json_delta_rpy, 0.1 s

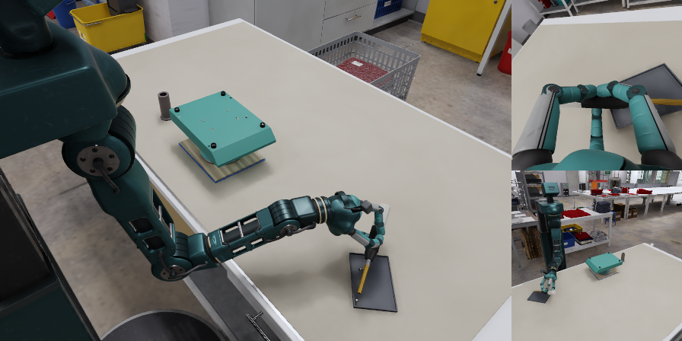R 558 -274 84, 60 -60 -53, -71 -9 -70, 16, tips 0 -8 143, 6 4 144, -29 16 153. Base. Camera -33 -556 813, 46 59 -67, 79 -61 1

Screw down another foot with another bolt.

{"arm": {"position": {"x": 0.2, "y": 0.0, "z": -0.6}, "rotation": {"roll": 0.5, "pitch": 0.3, "yaw": 0.3}, "grip": 0.01}}
